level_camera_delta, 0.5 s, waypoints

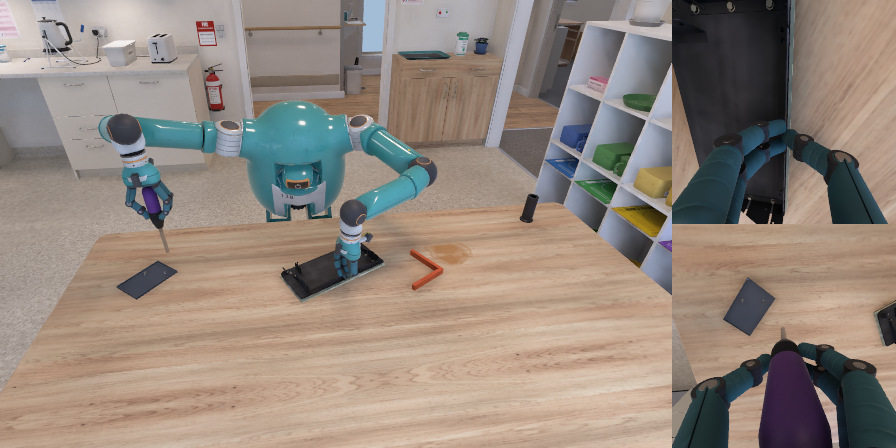R -488 565 910, 6 100 -1, 99 -6 13, 24, tips 0 -20 144, 12 22 146, -12 20 146. L 28 789 928, -8 99 11, 52 14 -84, 0, tips 0 6 144, 12 -5 145, -12 -4 146. Base. Camera 1586, 0 55 84, 100 0 0

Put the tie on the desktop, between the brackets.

R501499501500499500486t500526488i500476491m500479492 L500504500501500499500t500475485i500522487m500524485 B500501500
